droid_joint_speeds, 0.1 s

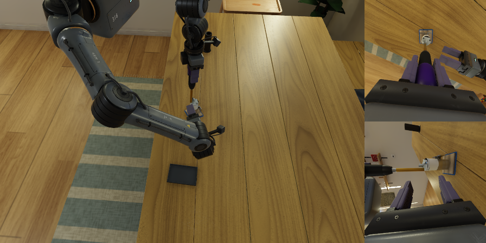R joints 77 40 -118 70 -37 74 -89, 437 -171 111, -46 83 -31, 38 -13 -92, 60. L joints 100 -4 -95 89 -84 10 38, 406 -94 245, 0 0 -100, 57 -82 0, 35. Torso joints 738. Base. Camera 617 -759 918, -21 54 -81, 93 36 0

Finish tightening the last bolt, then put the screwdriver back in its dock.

[0.01, 0.00, 0.00, 0.00, 0.00, 0.00, 0.00, 0.36, 0.01, 0.00, 0.02, -0.01, -0.02, 0.01, -0.01, 0.73, -0.002, 0.000, 0.000, 0.00]
